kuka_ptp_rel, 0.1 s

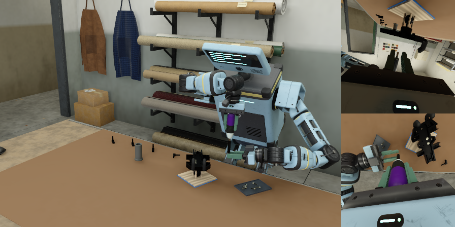R joints 136 -4 -83 72 -77 99 -118, 487 88 281, 2 1 -100, 26 -97 0, 34. L joints 56 45 -33 111 113 -47 -59, 485 97 141, 17 -97 -18, 98 17 0, 18. Torso joints 363. Base. Camera 1859 638 822, -80 -51 -31, -54 84 2

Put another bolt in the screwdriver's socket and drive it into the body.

R: GRIP(0.2)
L: PTP_REL {A1 -0.63, A2 1.34, A3 1.05, A4 0.58, A5 0.88, A6 -0.63, A7 -0.14}
